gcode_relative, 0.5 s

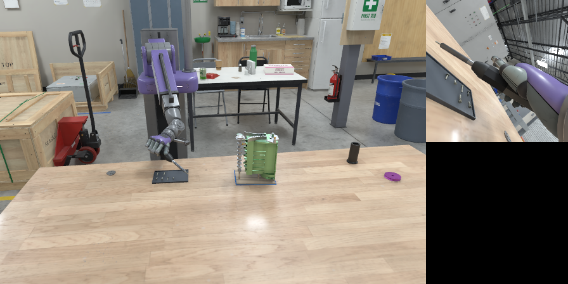R 700 5 69, 58 -46 -67, 71 -11 69, 0, tips 65 96 79, 21 42 87, 5 33 80, -11 29 74, -28 36 71. Base. Camera 1829 171 659, -91 7 -42, 8 100 -1

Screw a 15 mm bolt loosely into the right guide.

G91 G1 X42.2 Y52.1 Z69.5 A-8.3 B6.3 C5.9 S0.0
